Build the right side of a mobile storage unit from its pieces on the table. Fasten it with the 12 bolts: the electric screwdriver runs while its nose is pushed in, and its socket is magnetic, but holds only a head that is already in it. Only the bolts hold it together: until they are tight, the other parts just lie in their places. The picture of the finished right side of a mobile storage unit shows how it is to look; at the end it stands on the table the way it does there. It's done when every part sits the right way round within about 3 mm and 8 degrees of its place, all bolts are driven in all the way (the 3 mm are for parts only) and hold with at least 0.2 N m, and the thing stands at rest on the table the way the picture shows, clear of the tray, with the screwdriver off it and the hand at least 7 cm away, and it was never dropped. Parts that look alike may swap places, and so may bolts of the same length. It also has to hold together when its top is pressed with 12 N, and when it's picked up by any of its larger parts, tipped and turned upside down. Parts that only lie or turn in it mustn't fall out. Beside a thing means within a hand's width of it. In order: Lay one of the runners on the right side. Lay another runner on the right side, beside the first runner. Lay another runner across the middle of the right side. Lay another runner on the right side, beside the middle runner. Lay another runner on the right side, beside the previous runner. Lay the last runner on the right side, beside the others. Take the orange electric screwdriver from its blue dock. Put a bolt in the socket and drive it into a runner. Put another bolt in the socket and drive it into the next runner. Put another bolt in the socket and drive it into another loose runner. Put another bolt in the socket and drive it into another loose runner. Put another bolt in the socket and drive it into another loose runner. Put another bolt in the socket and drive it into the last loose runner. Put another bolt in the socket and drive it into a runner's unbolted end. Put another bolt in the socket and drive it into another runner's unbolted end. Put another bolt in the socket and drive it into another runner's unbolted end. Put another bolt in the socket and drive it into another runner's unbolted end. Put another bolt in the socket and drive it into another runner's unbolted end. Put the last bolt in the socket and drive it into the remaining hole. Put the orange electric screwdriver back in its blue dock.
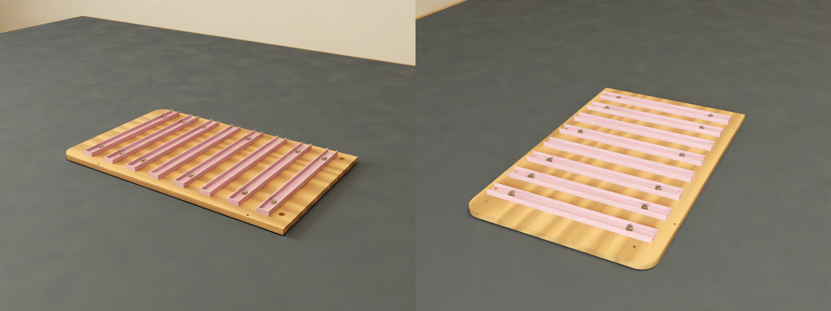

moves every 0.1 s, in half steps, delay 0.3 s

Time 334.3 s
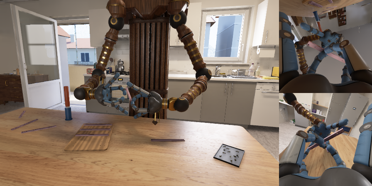C511 R480550469598500478481551416020t500480663i644500659m500520663r355500659e413531587 L489559472402501520483550415000t500509662i637500665m500491661r368500669e616525538

R525500492515502491500
R529498494511502493500
R526498496
R518498498
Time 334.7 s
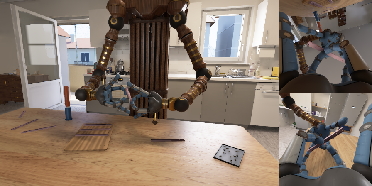C511 R484550467597496477483560422020t500480663i644500659m500520663r355500659e415532586 L489559472402501520483550415000t500509662i637500665m500491661r368500669e616525538

R510498499
hold
hold
Rt500503500i502500498m500496500
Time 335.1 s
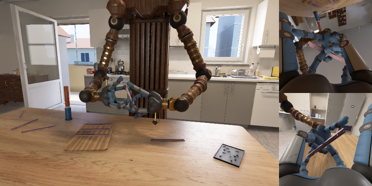C511 R489550466597495476484561423020t500480663i644500659m500520663r355500659e418532585 L489559472402501520483550415000t500509662i637500665m500491661r368500669e616525538

Rt500505500m500494500
Rt500505500
Rt500501500i502500498m500499499
Rt500502498i501500499m500495496r501500500
Rt500505496i498500502m500491493r504500503
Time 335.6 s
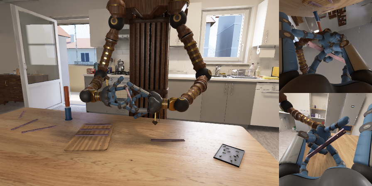C511 R489550466597495476484561423012t500484663i644500660m500515664r355500659e418532585 L489559472402501520483550415000t500509662i637500665m500491661r368500669e616525538

Rt500507494i494500505m500488491r507500506
Rt500507495i492500507m500490493r507500506
Ri491500507m500490493r506500504
Ri493500505r506500504
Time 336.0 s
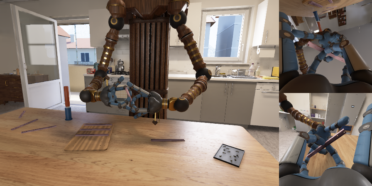C511 R489550466597495476484561423009t500485662i642500662m500514662r361500664e418532585 L489559472402501520483550415000t500509662i637500665m500491661r368500669e616525538

Ri495500504r505500503
Rr507500504
Rm500490494r507500504
Rr507500504
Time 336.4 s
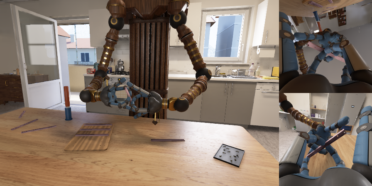C511 R489550466597495476484561423009t500486662i632500669m500514662r369500669e418532585 L489559472402501520483550415000t500509662i637500665m500491661r368500669e616525538

Rr506500503
Ri501500499r505500503
Rr504500502
Rr504500502
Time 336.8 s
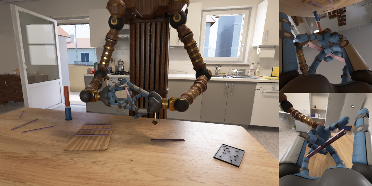C511 R489550466597495476484561423009t500485662i628500672m500513662r376500674e418532585 L489559472402501520483550415000t500509662i637500665m500491661r368500669e616525538

Rr502500501
Rr502500501
hold
Rr501500500
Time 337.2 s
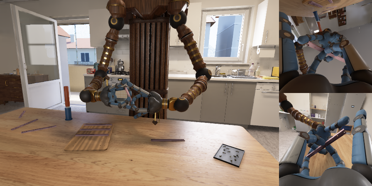C511 R489550466597495476484561423009t500485662i624500674m500513662r383500677e418532585 L489559472402501520483550415000t500509662i637500665m500491661r368500669e616525538

hold
Rr501500500
Rr501500500
hold
Rr501500500
hold
hold
hold
hold
hold
hold
hold
hold
hold
hold
hold
hold
hold
hold
Rt500507495
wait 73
Lr497500498
Lt500504500i503500498m500496500r493500495
Lt500514502i505500496m500486502r491500493
Lt500519502i505500496m500478502r494500495
Lt500518501i506500494m500479502r495500496
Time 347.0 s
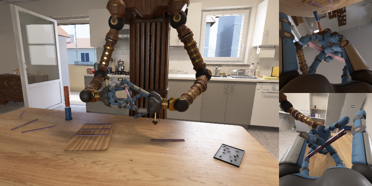C511 R489550466597495476484561423008t500486662i624500674m500513662r385500677e418532585 L489559472402501520483550415000t500510662i637500665m500491661r366500667e616525538

Rm503490493 Li505500495m500482501r495500496
Li504500496m501486501r492500493
Rm506490493 Lm501488502r495500496
Lm502490502r496500496
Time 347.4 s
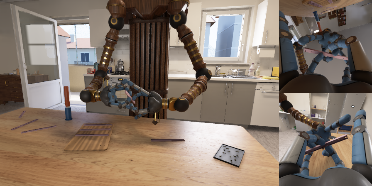C511 R489550466597495476484562423009t500485662i624500674m496514662r385500677e418532585 L489559472402501520483550415038t500530663i641500662m499472661r360500663e616525537

Rm507491493 Lm502492503
Lm503493503
Rm508491494 L508498505m503494504
L516498501e510494497
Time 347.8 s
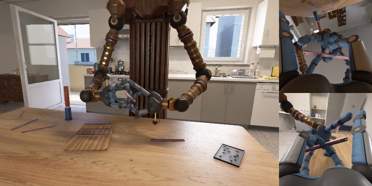C511 R489550466597495476484562423009t500485662i624500674m496513662r385500677e418532585 L489559471402501520483551415045t500532663i641500662m498467661r355500658e616525537

R492498503m505490493 L532498497498500500500m502499502
R483498509m499490493 L545498490498500498500t500499500m499505499
R471502511497500506500m497490493 L545500486495502492500t500498499i504500496m499506498r501500501
R461508513495498512500 L538504481489504483500t500496498i502500498m499509496r505500504e537472471
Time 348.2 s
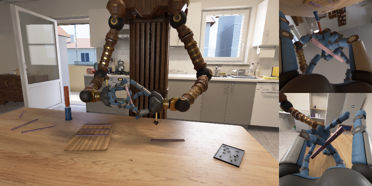C511 R488550466597495476484562423008t500486661i624500674m504514662r385500677e417532585 L492559471402501520483550415051t500531663i641500662m501461665r354500657e618524538

R463514511494496520500 L524506478486504477500t500494497i498500502m499510495r507500506
R469520507491496529500 L516508477484504473500t500494497i494500505m500509495r508500506
R471522506489496533500 L514508475483504470500t500496497i493500505m500507496r508500506e539454447
R472522504489496535500 L514508475481504468500t500496499i492500506m500505498r508500506
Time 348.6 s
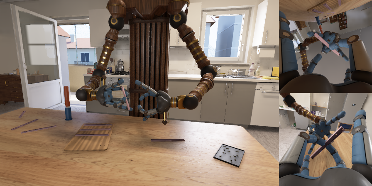C511 R481552468597503477479557421008t500486661i624500674m502514662r385500677e412530587 L501560467403514521487546412037t500527661i640500663m500471661r358500660e626518533

R471522506491496535500e448474497 L516506475483504468500t500496499i494500504m500504499r508500505
R473522508491496533500m498490493 L518506477483504468500t500498500i493500504m500502500r508500505
R473522508491496533500 L516506475483504468500t500497500i497500502m500503500r508500505
R475522508491494535500 L514506475483504468500i495500503r508500505
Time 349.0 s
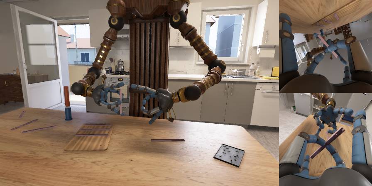C511 R474559469594527479469544416008t500486661i624500674m502514662r385500677e401525587 L504563461410539521494537407024t500522659i632500669m500478657r367500667e634508521

R473522508491492535500 L514504475483506468500t500497500i495500503m500503500r508500505e512436429
R471524506491492533500 L512506475483506468500i496500502r509500504
R473524506493492534500 L512506475485508469500t500497500i497500501m500503500r509500504
R475522508493490534500 L512508475485508469500i497500501r508500503e486438429
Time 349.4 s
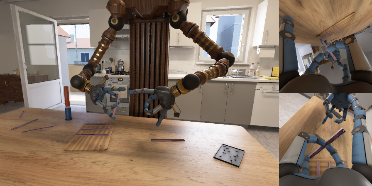C511 R467566470583552481463526411008t500486661i624500674m501514662r385500677e392520586 L509566454426565518497524403018t500518659i624500674m500481657r378500674e639495507

R477522508493488534500 L512508475485508469500t500498500i496500502m500503500r504500502
R475522506495488534500 L512508475487508469500t500500501i494500503m500501501r503500502
R475522506495488534500 L512508475487510469500t500505504i523500485m500495505r474500485
R475522506495486532500e467470465 L512508475487510469500i526500482m500495505r468500480e458448434
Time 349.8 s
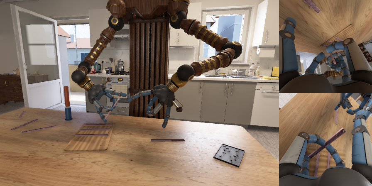C511 R462571471571568483465514407008t500486661i624500674m501514662r385500677e384514583 L512569449442580514496515401013t500516659i621500675m500484658r386500677e637481492

R475522506497486532500 L512510475489510467500i523500484
R475524506499486534500 L514510475489510467500t500501501i510500492
R475524506499486532500 L514510477487512467500m500500501
R475522506499484532500 L514508475487512467500
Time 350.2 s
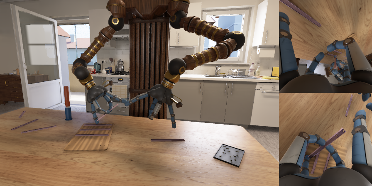C511 R456577472554583487473503404008t500486661i624500674m501514662r385500677e377508576 L515572442464593510491508401021t500520662i643500661m500480662r358500661e628470478

R475522506501482532500 L512508477489510469500
R477524506501482532500 L510510481490508471500
R477524508501484532500 L507506485492506479500t500499500m500501500
R477524508503484532500 L505502492495504488500
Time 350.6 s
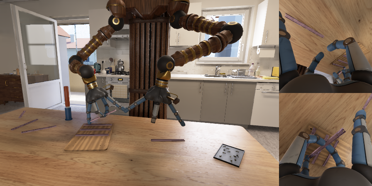C511 R449583473533594493486497401008t500486661i624500674m501514662r385500677e374502567 L519574436488599504484502401022t500521663i646500658m500479663r354500658e617462468

R477524508503482532500m499490493 L504500498497502494500
R477524506503482530500
R482528504502488524500e508486453
R488534505502492518500
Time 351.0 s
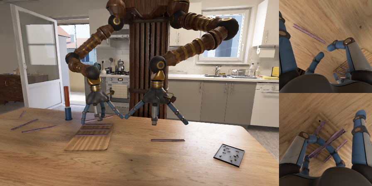C511 R443589474510599497500497400008t500486661i624500674m501514662r385500677e373498557 L520576434499600500481500402020t500520663i646500658m500480663r354500658e610460464

R494530503501494510500
R500524502
R502512502
hold
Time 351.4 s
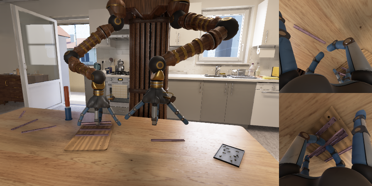C511 R439596475496600499508499400008t500486661i624500674m501514662r385500677e375497550 L520576433500600500481500402020t500520663i646500658m500480663r354500658e610460464

Rm498490493
hold
hold
Rm500490493
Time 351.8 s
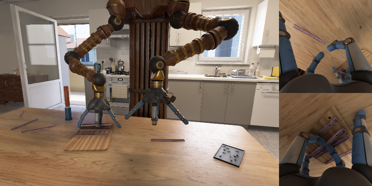C511 R439598475496600499508499400008t500486661i624500674m500514662r385500677e376497550 L520575434499600500481500402020t500520663i646500658m500480663r354500658e610460464

hold
hold
hold
hold
hold
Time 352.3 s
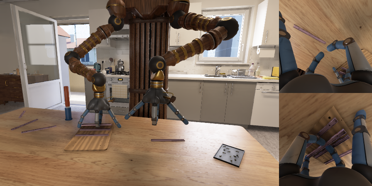C511 R439598475496600499508499400008t500486661i624500674m500514662r385500677e375497550 L520576434499600500481500402020t500520663i646500658m500480663r354500658e610460464

hold
hold
Rt500506496
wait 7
Rm499489492
hold
hold
hold
hold
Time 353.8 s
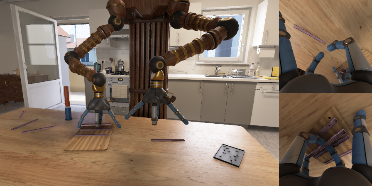C511 R439598475496600499508499400008t500486662i624500674m500513662r385500677e375497550 L520576434499600500481500402020t500520663i646500658m500480663r354500658e610460464

hold
hold
Rm500489492
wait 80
Rm500489492
hold
hold
hold
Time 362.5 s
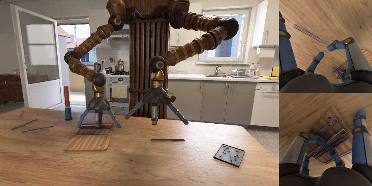C511 R439598475496600499508499400008t500486662i624500674m500513662r385500677e375497550 L520576434499600500481500402020t500520663i646500658m500480663r354500658e610460464

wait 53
Rm499489491
hold
hold
Rt500506496
Rm500489492
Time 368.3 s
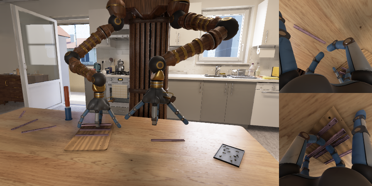C511 R439598475496600499508499400008t500486662i624500674m500513662r385500677e375497550 L520576434499600500481500402020t500520663i646500658m500480663r354500658e610460464

hold
hold
Rm500490493
hold
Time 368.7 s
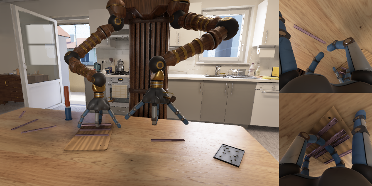C511 R439598475496600499508499400008t500486662i624500674m500513662r385500677e375497550 L520576434499600500481500402020t500520663i646500658m500480663r354500658e610460464

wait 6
Rt500507496
hold
hold
Rt500507495
hold
hold
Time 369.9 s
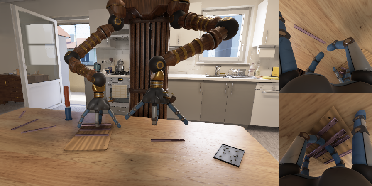C511 R439598475496600499508499400008t500486662i624500674m500513662r385500677e375497550 L520576434499600500481500402020t500520663i646500658m500480663r354500658e610460464

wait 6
Rm499490493
hold
hold
hold
hold
Rt500507494
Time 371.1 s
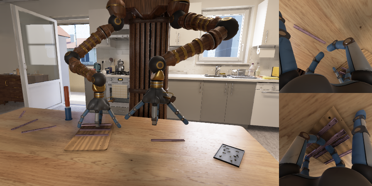C511 R439598475496600499508499400008t500486662i624500674m500513662r385500677e375497550 L520576434499600500481500402020t500520663i646500658m500480663r354500658e610460464

hold
Rm500490494
Rt500507495
hold
Rm500489492
hold
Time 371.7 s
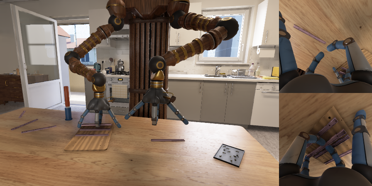C511 R439598475496600499508499400008t500486662i624500674m500514663r385500677e375497550 L520576434499600500481500402020t500520663i646500658m500480663r354500658e610460464

hold
hold
hold
hold
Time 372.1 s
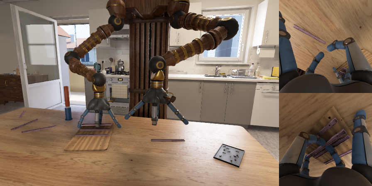C511 R439598475496600499508499400008t500486662i624500674m500514663r385500677e375497550 L520576434499600500481500402020t500520663i646500658m500480663r354500658e610460464

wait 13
Rt500506496
hold
hold
hold
hold
hold
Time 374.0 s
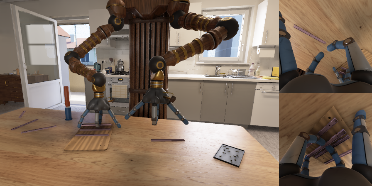C511 R439598475496600499508499400008t500486662i624500674m500514663r385500677e375497550 L520576434499600500481500402020t500520663i646500658m500480663r354500658e610460464

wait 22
Rm501489492
hold
hold
Rm500489492
hold
Rm499489492
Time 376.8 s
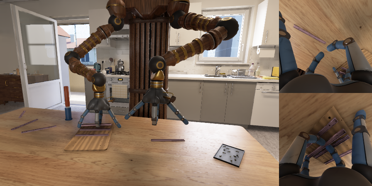C511 R439598475496600499508499400008t500486662i624500674m501514663r385500677e375497550 L520576434499600500481500402020t500520663i646500658m500480663r354500658e610460464

hold
hold
hold
hold
Rm500489492
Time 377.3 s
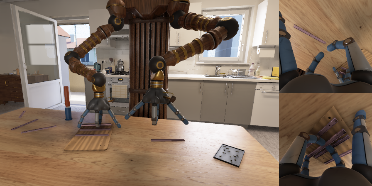C511 R439598475496600499508499400008t500486662i624500674m500514663r385500677e375497550 L520576434499600500481500402020t500520663i646500658m500480663r354500658e610460464

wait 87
R500502502500504502500t500505497m500492494 L506500501
R500506500502506504500t500504498m500493496 L514506501500498500500
R502508500502506504500t500503498m500495496 L528514500500492500500e510504505
R502508500t500503498m499496497r499500500 L542524498500488500500
R502510500t500502498i506502496r497500499 L559532495500484500500
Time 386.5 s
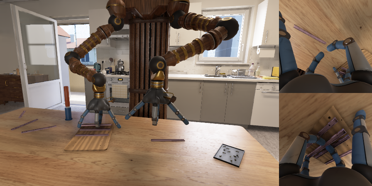C511 R439599475495600500505500400009t500486662i624499674m500514663r385500677e376498550 L522577433500600500482500402020t500520663i646500658m500480663r354500658e611460465

R502510500i505502497m500496498r495500498 L572540498500480500500
Rt500501499i502501499m500498499r499500499 L570540500500482500500
Rt500501500i499500501m501500500r502500501 L560534497500484500500
R504506502t500499500m500501500 L545524496500488500500
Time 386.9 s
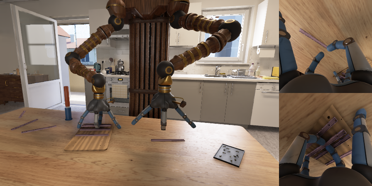C511 R439600474496600500505500400010t500485662i626498673m500514663r382500676e377498550 L534583433500600500494500400020t500520663i646500658m500480663r354500658e618463469

Rt500498500i498501501m500502500 L528514500500492500500
Rm500502499 L514506501
R504504504t500498500i499502501r498500499 Le494496495
Rt500499500i499502501
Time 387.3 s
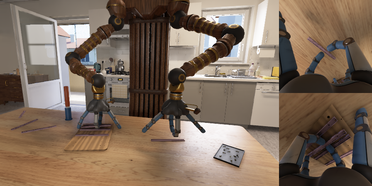C511 R439600474497600500504500400012t500484663i626496673m500516663r382500676e377499550 L544589432499600501503501400020t500520663i646500658m500480663r354500658e624466474

Ri500502500m500501500
Ri506503496m500499500r490500495
Rt500505500i521503484m500495500r473500482
hold
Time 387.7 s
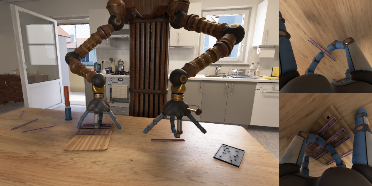C511 R439600474497600500504500400016t500482663i625497674m500517663r381500675e377498550 L545590432500600500503500400020t500520663i646500658m500480663r354500658e624466474

Rt500505500m500495500
Rt500500499m500499500
Rt500502498i500501500m500498498r502500502
Ri496500503r507500506
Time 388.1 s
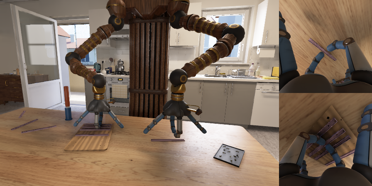C511 R439600474495600500504500400008t500486663i644500660m500514663r356500659e377499549 L545590432500600500503500400020t500520663i646500658m500480663r354500658e624466474

Rt500502499i494500505
Ri495500504
Ri493500505r504500503
Rr504500503
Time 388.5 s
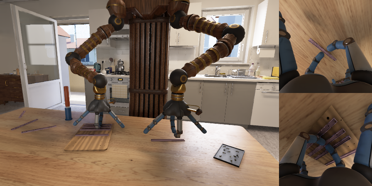C511 R439600474494600500504500400008t500486662i641500662m500514662r361500663e378499549 L545590432500600500503500400020t500520663i646500658m500480663r354500658e625466474

Ri494500504
Ri495500503m501498499r503500502
hold
Rr502500501
Rr502500501
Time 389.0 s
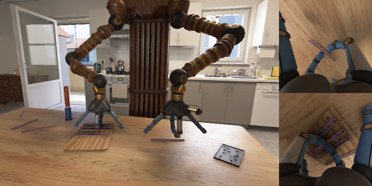C511 R440600474494600500504500400008t500486662i634500666m500514662r366500667e377499549 L545590432500600500503500400020t500520663i646500658m500480663r354500658e624466474

R500502500r502500501
hold
hold
R498502502
hold
hold
hold
hold
R500502502
hold
hold
hold
hold
hold
hold
hold
hold
hold
hold
hold
hold
hold
hold
hold
hold
hold
hold
hold
hold
hold
hold
hold
hold
hold
hold
hold
hold
hold
hold
hold
hold
hold
hold
hold
hold
hold
hold
hold
hold
hold
hold
hold
hold
hold
hold
hold
hold
hold
hold
Rm501498499
hold
hold
hold
hold
hold
hold
hold
hold
hold
hold
hold
hold
hold
hold
hold
hold
hold
hold
hold
hold
hold
hold
hold
hold
hold
hold
hold
hold
hold
hold
hold
hold
hold
hold
hold
hold
hold
hold
Rt500502499
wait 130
Rt500501499 L498500504
R500500504498498504500i499500501m502499500r499500500 L495506508
R499498506498496504500m501499500r498500499 L491512515
R498500504i500500501 L482522525
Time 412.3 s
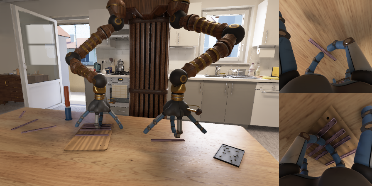C511 R440600474494600500504500400008t500486662i634500667m500514662r369500668e377499549 L545590432500600500503500400020t500520663i646500658m500480663r354500658e624466474

R498504504i500499500m499498499r498500499 L475532532498500500500
Ri500499500 L475538534
R500504504t500501500r499500499 L479536528
R500504504i500499500r497500497 L489528515
